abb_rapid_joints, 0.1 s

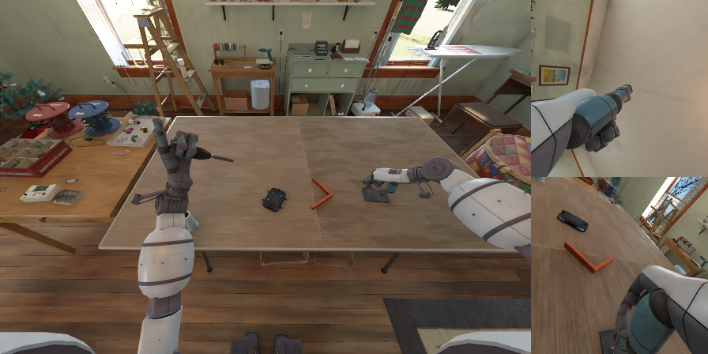R joints 29 63 -21 90 90 -53 -49, 629 -490 831, 4 0 -100, 68 73 3, 0, tips 25 51 133, 28 67 135, 9 55 83. L joints 13 6 8 117 148 -55 1, 495 181 1218, -30 -64 71, -91 -4 -41, 0, tips 87 -116 98, 31 -50 95, 7 -49 90. Torso joints 523. Base. Head 0 50. Camera 160 0 1493, 64 0 -77, 0 -100 0
T_ROB_R: MoveAbsJ [28.8,62.9,-21.4,90.1,90.1,-53.5,-48.5], vmax, fine, tool0;
T_ROB_R: g_MoveTo 0.0;
T_ROB_R: Set_thumb [25.0,50.6,132.8];
T_ROB_R: Set_index [27.7,66.5,134.8];
T_ROB_R: Set_middle [8.6,54.7,83.1];
T_ROB_L: MoveAbsJ [13.0,5.6,7.7,116.6,148.0,-55.0,1.3], vmax, fine, tool0;
T_ROB_L: g_MoveTo 0.0;
T_ROB_L: Set_thumb [87.1,-116.0,97.8];
T_ROB_L: Set_index [31.2,-50.1,95.5];
T_ROB_L: Set_middle [6.7,-49.2,90.3];
Set_torso [523.2];
Set_base [0.0,0.0,0.0];
Set_head [0.0,50.1];

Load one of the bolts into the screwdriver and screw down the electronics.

T_ROB_R: MoveAbsJ [26.5,65.1,-22.0,99.4,84.2,-46.7,-45.8], vmax, fine, tool0;
T_ROB_R: Set_thumb [25.7,52.1,132.4];
T_ROB_R: Set_index [27.7,63.5,132.8];
T_ROB_R: Set_middle [8.6,54.9,82.7];
T_ROB_L: MoveAbsJ [13.2,5.7,7.7,116.8,148.0,-55.0,1.3], vmax, fine, tool0;
T_ROB_L: Set_thumb [83.3,-118.0,98.2];
T_ROB_L: Set_index [31.7,-50.2,91.4];
T_ROB_L: Set_middle [6.9,-49.6,85.8];
Set_torso [522.4];
Set_base [0.1,-0.1,0.0];
Set_head [0.1,50.2];
